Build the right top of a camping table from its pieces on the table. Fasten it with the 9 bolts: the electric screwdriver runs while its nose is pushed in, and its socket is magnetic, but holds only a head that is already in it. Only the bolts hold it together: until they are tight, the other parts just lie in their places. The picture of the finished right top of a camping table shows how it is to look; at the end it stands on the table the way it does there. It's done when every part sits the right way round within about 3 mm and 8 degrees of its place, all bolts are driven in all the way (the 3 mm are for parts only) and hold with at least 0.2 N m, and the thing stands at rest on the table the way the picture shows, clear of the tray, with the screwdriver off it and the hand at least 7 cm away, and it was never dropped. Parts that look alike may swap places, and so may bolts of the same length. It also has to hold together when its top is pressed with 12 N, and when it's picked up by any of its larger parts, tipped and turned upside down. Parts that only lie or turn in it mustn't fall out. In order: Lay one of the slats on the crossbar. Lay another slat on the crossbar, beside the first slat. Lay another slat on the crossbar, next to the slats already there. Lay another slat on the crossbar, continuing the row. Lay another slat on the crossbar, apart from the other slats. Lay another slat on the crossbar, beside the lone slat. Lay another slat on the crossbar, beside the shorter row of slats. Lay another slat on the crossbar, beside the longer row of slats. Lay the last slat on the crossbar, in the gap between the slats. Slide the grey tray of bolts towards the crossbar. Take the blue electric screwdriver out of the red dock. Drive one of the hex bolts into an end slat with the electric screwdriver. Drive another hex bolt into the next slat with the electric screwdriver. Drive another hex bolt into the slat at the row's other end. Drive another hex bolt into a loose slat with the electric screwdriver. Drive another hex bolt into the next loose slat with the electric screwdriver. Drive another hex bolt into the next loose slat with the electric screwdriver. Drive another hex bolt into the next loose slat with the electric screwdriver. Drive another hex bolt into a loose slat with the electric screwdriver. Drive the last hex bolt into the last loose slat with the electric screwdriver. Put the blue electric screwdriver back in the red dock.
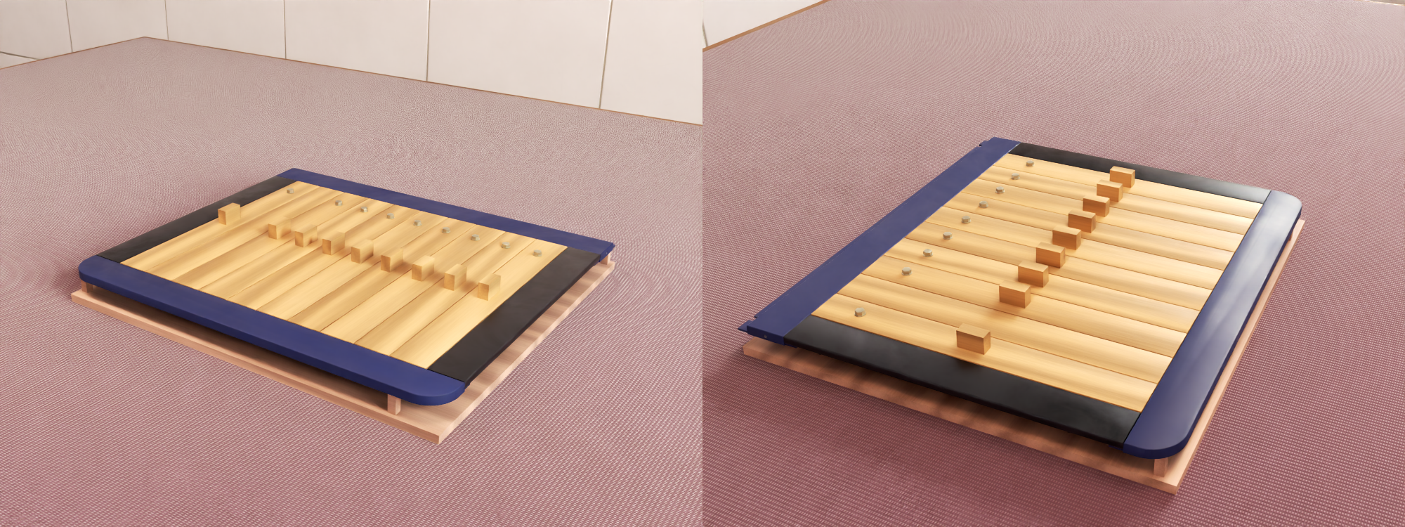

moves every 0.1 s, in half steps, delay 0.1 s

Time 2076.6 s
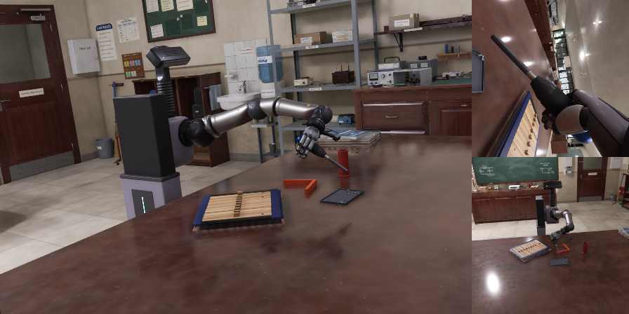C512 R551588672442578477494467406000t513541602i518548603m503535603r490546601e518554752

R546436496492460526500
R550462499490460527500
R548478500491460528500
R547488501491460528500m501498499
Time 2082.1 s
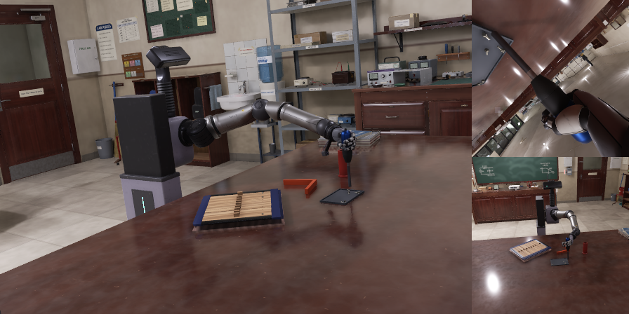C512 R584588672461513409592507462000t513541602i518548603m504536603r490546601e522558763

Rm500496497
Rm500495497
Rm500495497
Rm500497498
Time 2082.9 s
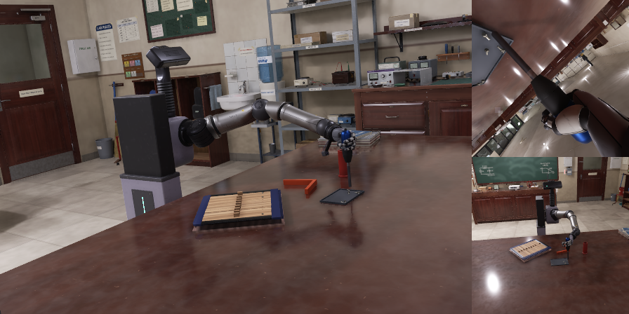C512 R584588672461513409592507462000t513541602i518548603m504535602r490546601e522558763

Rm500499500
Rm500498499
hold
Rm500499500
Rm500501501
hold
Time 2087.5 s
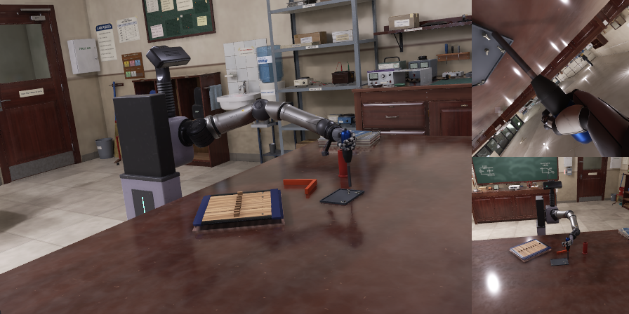C512 R584588672461513409592507462000t513541602i518548603m503535603r490546601e522558763

R503506498494500501500e501514486
R502510499
R496510500
R487504501e497494495
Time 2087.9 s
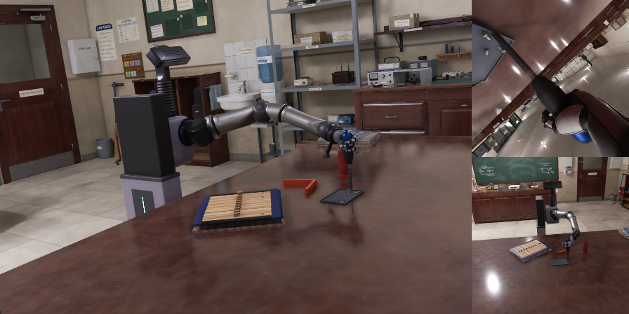C512 R585590671461510408592507462000t513541602i518548603m503535603r490546601e522560761

R481500499
R477498497
R480496493e495486499
R482496492
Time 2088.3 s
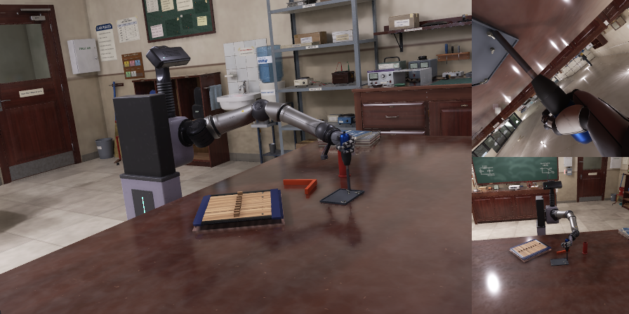C512 R583590671461510408592507462000t513541602i518548603m503535603r490546601e522558762

R484496493
R486496492
R489496493
R492496493
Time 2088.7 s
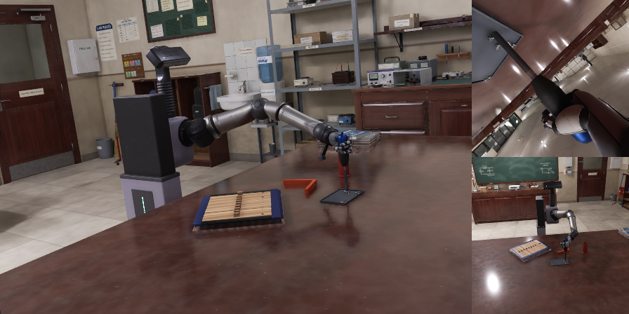C512 R580590669461509408592507462000t513541602i518548603m503535603r490546601e521557762

R494492497
R497486502
R502482503
R506480503
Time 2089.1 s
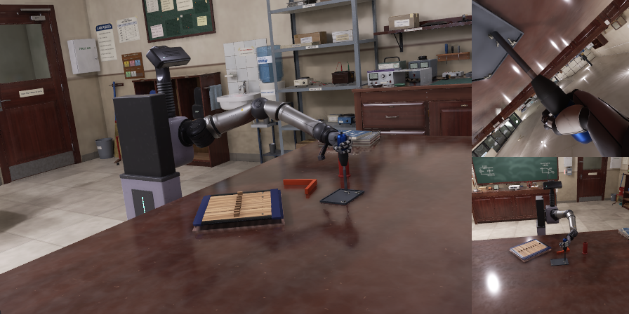C512 R580589668461509408592507462000t513541602i518548603m503535603r490546601e521556762

R508482502
hold
hold
hold
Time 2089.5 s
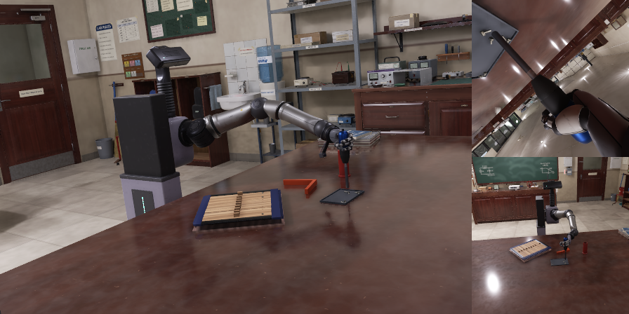C512 R581587668461509408592507462000t513541602i518548603m503535603r490546601e521556761

R498496501
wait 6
Rm501499499
hold
Rm500498499
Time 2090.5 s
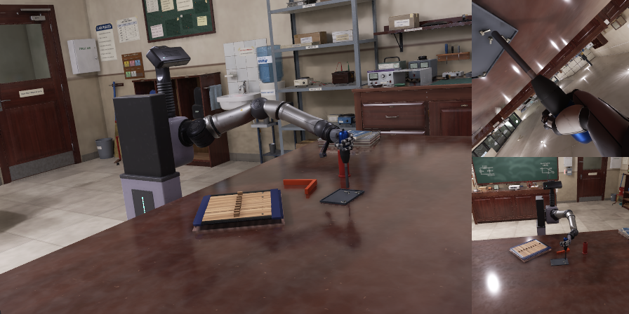C512 R581587668461509408592507462000t514541602i518548603m504535603r490546601e521556760

Rm500496498
hold
Rm500499500
Rm500498498
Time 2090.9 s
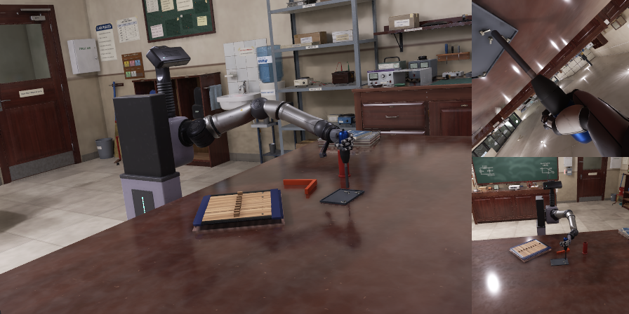C512 R581587668461509408592507462000t514541602i518548603m504535602r490546601e521556760

hold
Rm500499500
Rm500501501
hold
hold
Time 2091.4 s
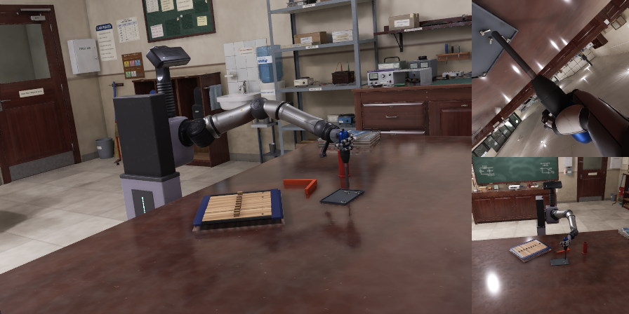C512 R581587668461509408592507462000t513541602i518548603m503535603r490546601e521556760

Rm500499500
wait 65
Ri499492497
hold
hold
hold
hold
R497494502502500499500
R497488499504500491500
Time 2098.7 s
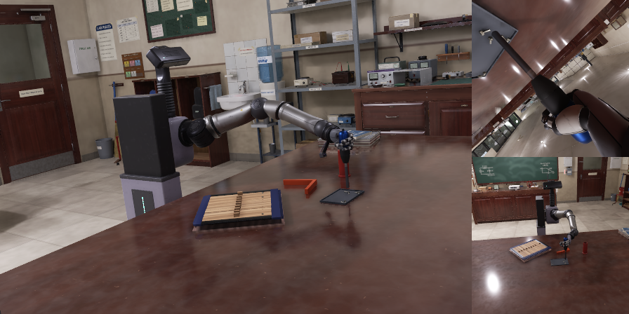C512 R581587668461509408592507462000t513541602i518548603m503535603r490546601e521556760

R496480493506500483500
R493470488510498469500
R490462483514498460500
R485458479514500453500
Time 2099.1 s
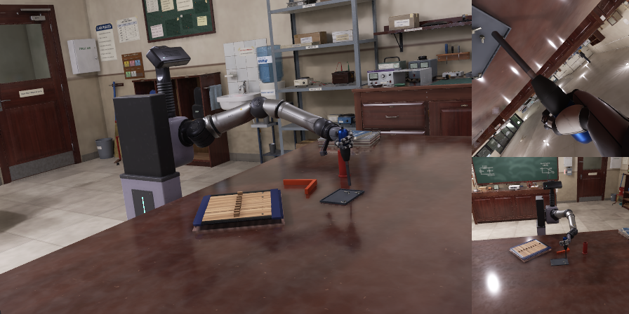C512 R581585667462515409592501462000t513541602i518548603m503535603r490546601e520555760

R479460475515502450500
R471468470512504449500
R465476467512508449500
R459484466509510448500m501499499
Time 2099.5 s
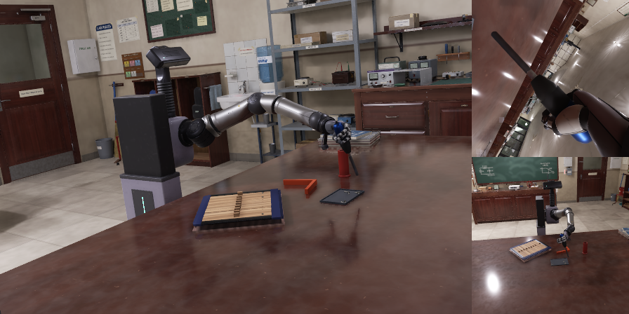C512 R579580663468531411590480461000t513541602i518548603m503535603r490546601e519551760

R455492466508512449500
R452502470505512449500m501498499
R451512475503514450500m500496498e514524513
R447522484504516451500e511518512
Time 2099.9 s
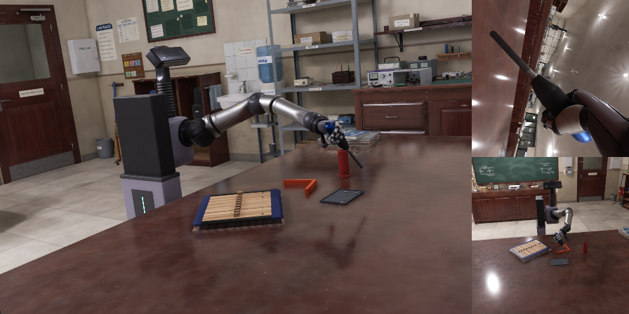C512 R573579657473544414578458454000t514541602i518548603m504536603r490546601e519551761

R445534493507516452500m500495497e505508509
R439550503514518453500t498510496i499493497m499494496e499492505
R437564511521520456500m500496497
R434574522528522461500m500499500
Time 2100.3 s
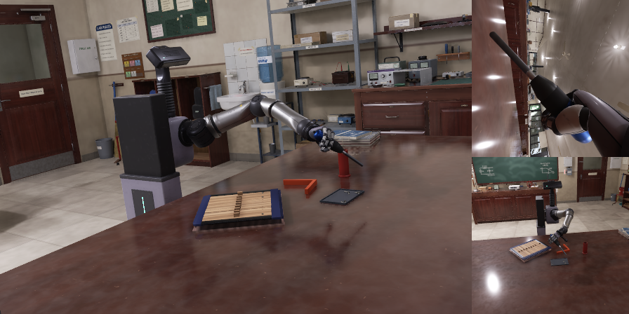C512 R565585655479553418561441446000t513540602i518547603m504534602r490546601e521553764

R432578530533522469500m500500501
R433578539538524473500i500493497m500501501
R434578545543524478500
R435578552545524481500
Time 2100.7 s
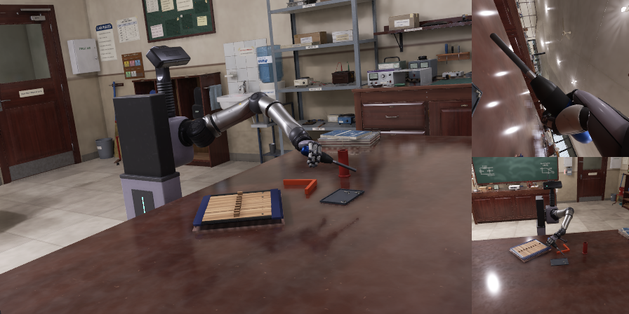C512 R555598659481570431542442430000t513540602i517547603m504534602r490546601e520550765

R438578557544524484500
R442576555541522488500
R452572549537518488500
R466566533526512492500
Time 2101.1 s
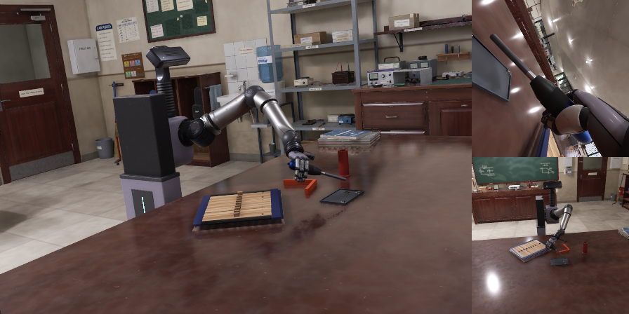C512 R545611667481585452526457414000t513540602i517547603m504534602r490546601e516543764

R482556520516508495500
R492536509t499510496
hold
hold
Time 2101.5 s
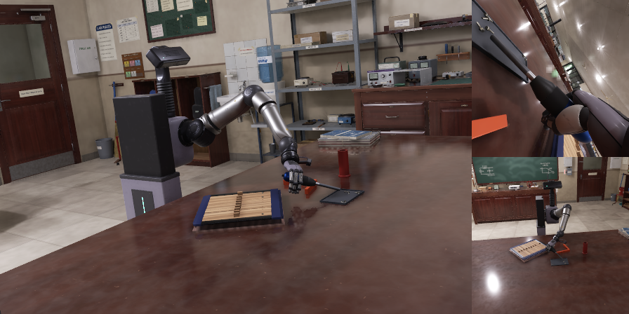C512 R541621672481591463520467408000t513540602i517547603m504534602r490546601e515543761

R497498502
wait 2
Rm500501501
R499496503499500498500
hold
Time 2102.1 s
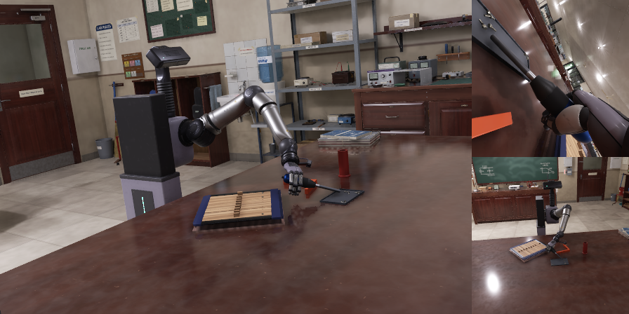C512 R541622672481591463520467408000t513540602i517547603m504534602r490546601e516543761

hold
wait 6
Ri500493498
hold
hold
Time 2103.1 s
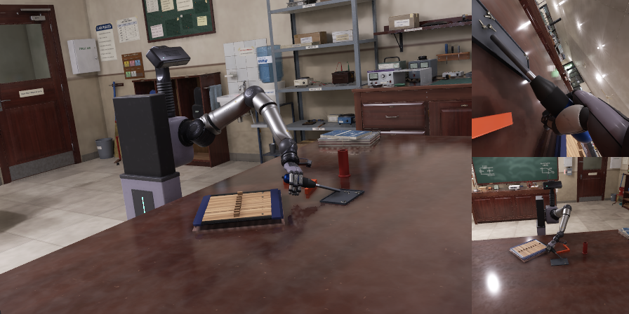C512 R541622672481591463520467408000t513540602i518548603m504534602r490546601e516544761

hold
hold
hold
hold
Rm500501502
hold
hold
hold
hold
Rm500499500
hold
hold
hold
Rm500501500
hold
hold
hold
Rm500500501
hold
hold
hold
hold
hold
hold
hold
hold
hold
hold
hold
Rm500499500
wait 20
Rt499509496
hold
hold
hold
Ri499494497
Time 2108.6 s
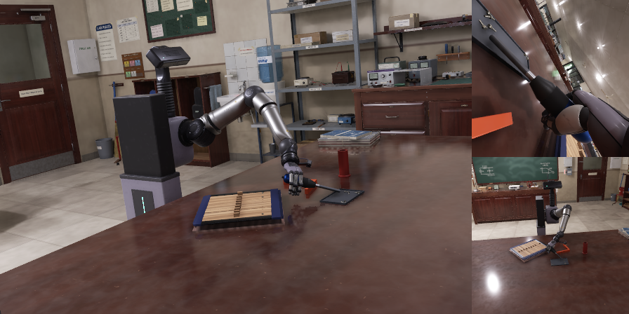C512 R541622672481591463520467408000t513540602i518547603m504535603r490546601e516544761

hold
hold
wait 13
R503500505500502496500
R508504509500504493500m500499499
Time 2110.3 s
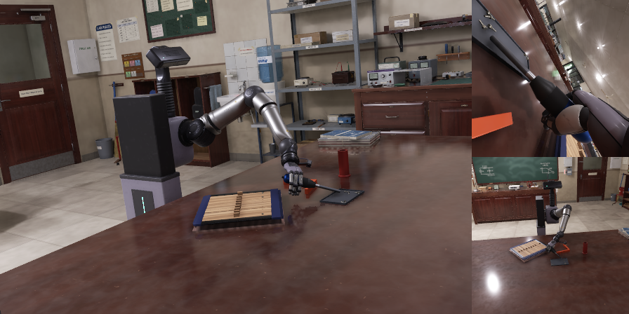C512 R541622672481591463520467408000t513540602i518548603m504535603r490546601e516544761

R510508510500504493500
R507510508
R505508504m500500501
R502506503
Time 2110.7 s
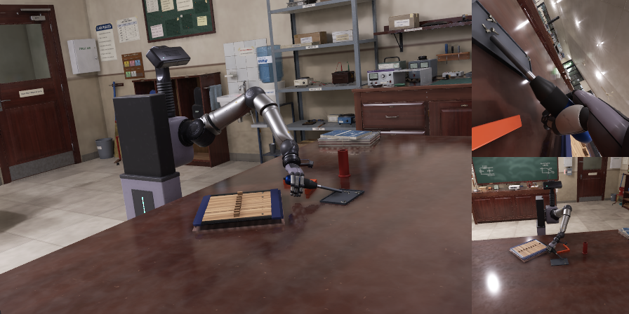C512 R542624673483592463517466407000t513540602i518548603m504535602r490546601e516545761

hold
hold
Rm500499499
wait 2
Rm500500501
hold
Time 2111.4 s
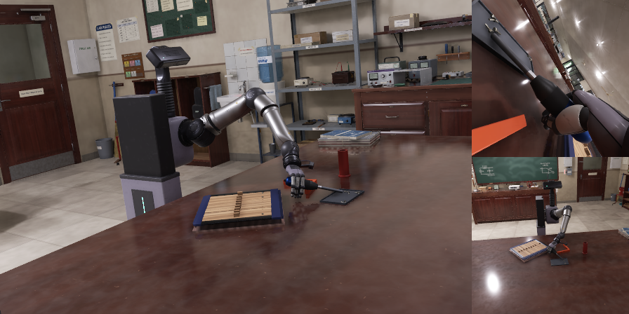C512 R543625673484592463517466407000t513541602i518548603m504535602r490546601e517546761

hold
Rm500500499
Ri500494498m500499499
hold
Rm500500501
Rt499509497
hold
Rm500499500
Rm500499499
hold
Rt499509496
Rm500500501
hold
hold
Rm500499500
Rm500499499
hold
hold
Rm500500501
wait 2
Rm501499500
Rm501499499
Rm500498499
Rm500497498
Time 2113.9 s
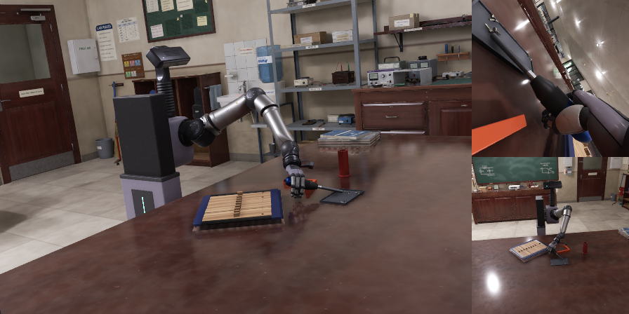C512 R543625673484592463517466407000t513541602i518548603m504536604r490546601e517546761

hold
Rm500499500
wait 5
Rm501499499
hold
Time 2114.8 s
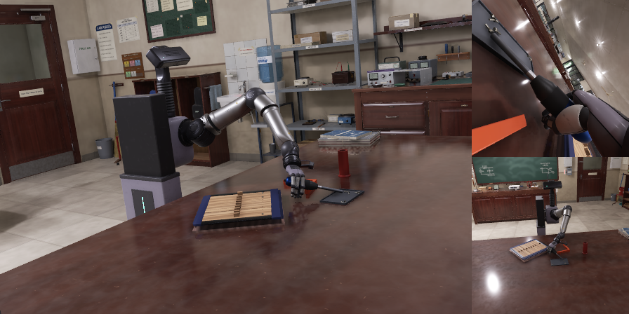C512 R543625673484592463517466407000t513541602i518548603m503536604r490546601e517546761

Rm501498499
Rm500496498
R499496503
R501494502500502500500
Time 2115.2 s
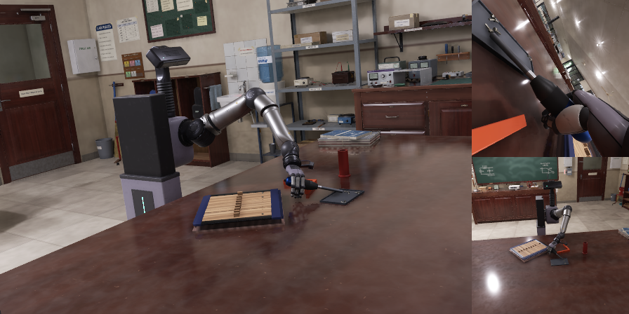C512 R543625673484592463517466407000t513541602i518548603m504535603r490546601e517546761

R504492502501502502500m501500500
R505492501
R505494501
R505496504m500496498
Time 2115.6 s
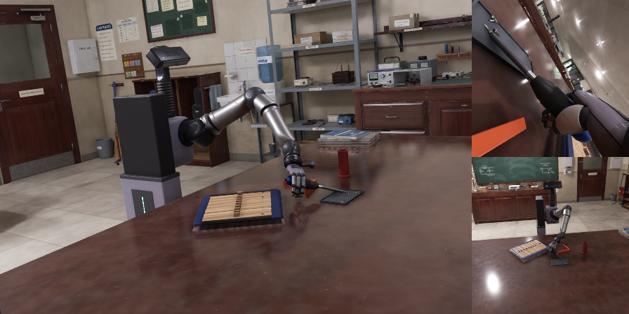C512 R543624673483592464516467407000t513541602i518548603m504536603r490546601e516545760

R505498504m500495497
R504496502m500496498
R504496502m500499500
R504496502m500498499
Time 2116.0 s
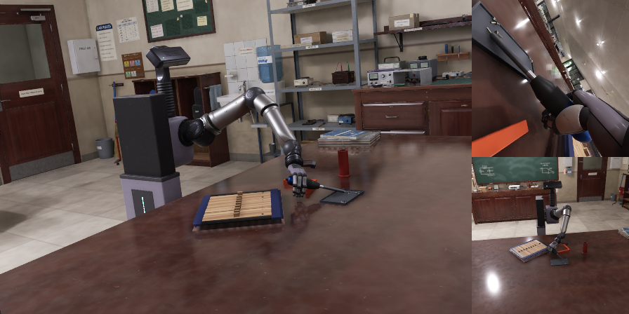C512 R544624673482592464516467407000t513541602i518548603m503535603r490546601e516545760

R506496503t500509497m501499500
R508496502
R510496501m501499499
R511496498t499509496i499494498m500496497
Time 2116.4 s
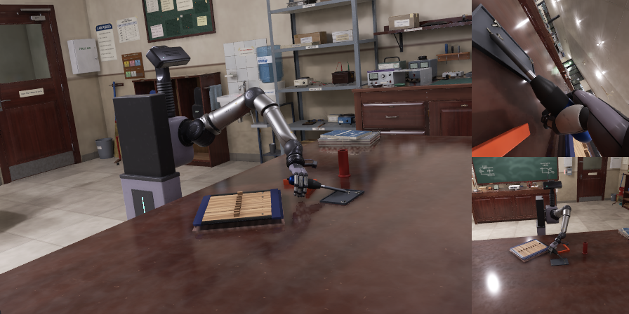C512 R546624673482592464516467407000t514540602i518548603m504536604r490546601e516545759

R512496497500498500500m500495497
R514496496m500494497
R514496496499496498500m500495497
R518496494m500498498
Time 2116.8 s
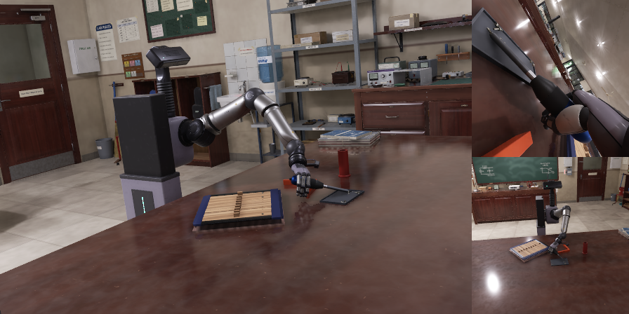C512 R548624672482592464517467407000t513540602i518548603m504535603r490546601e516546758

R519496493499496498500m500499500
R521496492500496500500m500501501
R522496494
R520496498500500500500
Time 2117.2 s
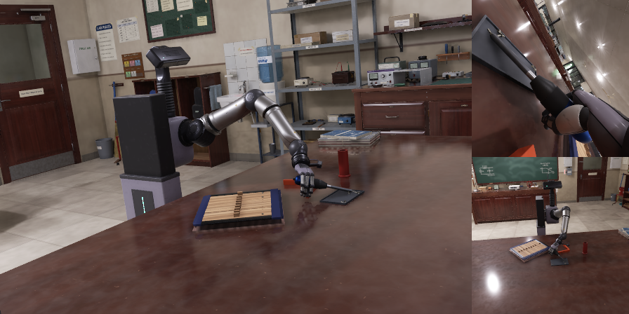C512 R551624671483592463519466408000t513541602i518548603m503536603r490546601e516547756

R518496508500506500500m501498499
R515496521499516498500
R511496535499524498500m500497498
R509496543500530500500m500495497
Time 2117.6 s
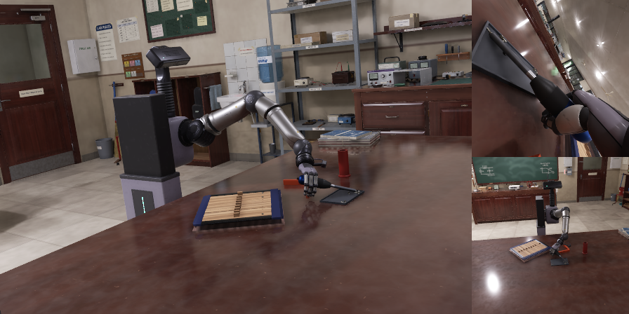C512 R554624673481591464513466407000t514541602i518548603m504536603r490546601e516548755

R508496542500532500500m500496498
R512496532500526500500i499493497m501500500
R511496519500518500500
Rm500498499
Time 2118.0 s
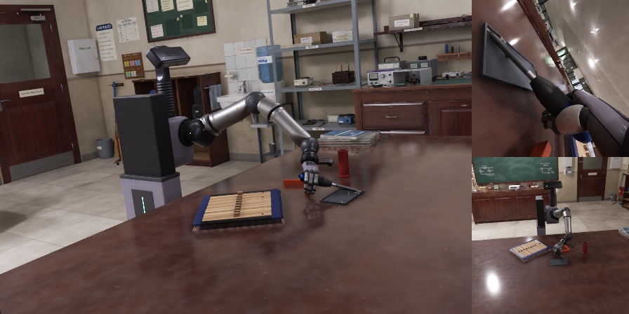C512 R556624678476591467500466406000t513541602i518548603m504536603r490546601e516549755

R503496505m500495498
R500496504502502499500m500496498
Rm500498499
hold
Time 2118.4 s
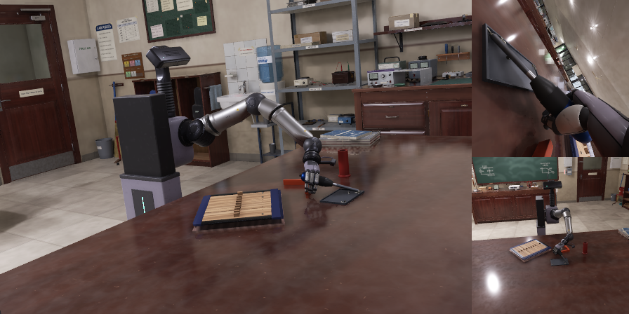C512 R557624679475591468497466406000t513540602i518548603m504535603r490546601e517551754

Rm500499500
Rm500500501
hold
Rm501499500
Rm501499499
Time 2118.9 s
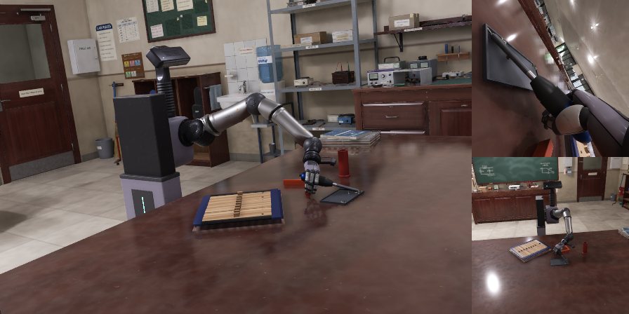C512 R557624679475592468497467406000t513541602i518548603m503536604r490546601e517551754

Rm501498498
Rm500496497
Rm500495497
Rm500494496
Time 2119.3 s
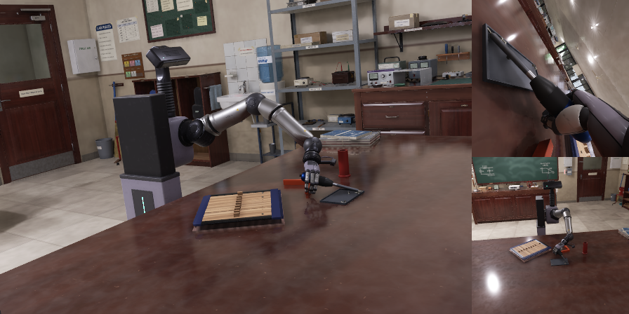C512 R557624679475592468497467406000t514540602i518548603m505536603r490546601e517551754

hold
Rm500498499
Rm500501501
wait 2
Rm500498500
Ri500494498m500498499
hold
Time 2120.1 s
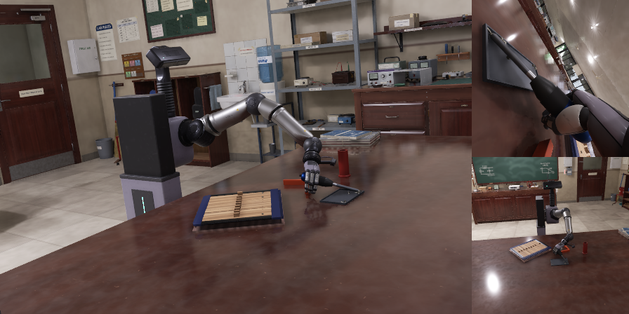C512 R557624679475592468497467406000t513540602i518548603m504535603r490546601e517551754

R500496507500504500500m501500500
R500496512500508500500m500501501
R500496516500510500500m500500501
R502496515500510500500m500497499
